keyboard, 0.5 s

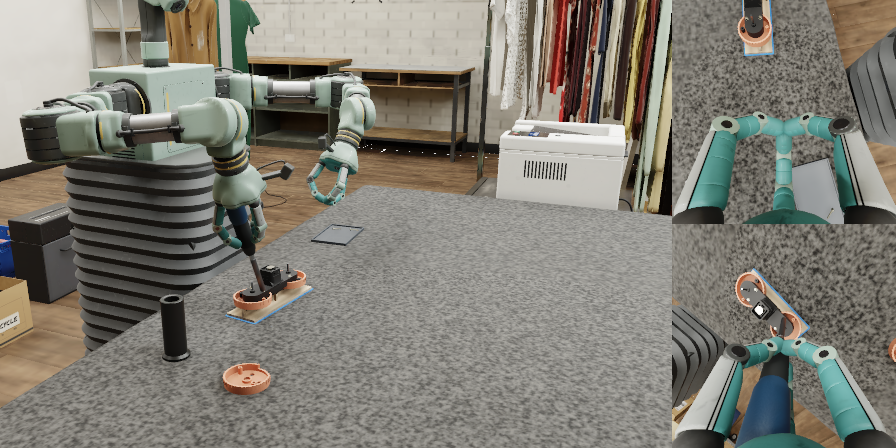R -153 386 1172, 17 94 31, -30 34 -89, 12, tips 0 -8 146, 2 2 144, -26 18 146. L -28 418 1519, -34 82 -47, -94 -29 17, 0, tips 0 7 133, 7 -4 133, -6 -4 132. Base. Camera 555, 0 30 96, 100 0 0

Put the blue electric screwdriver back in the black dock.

R> z2
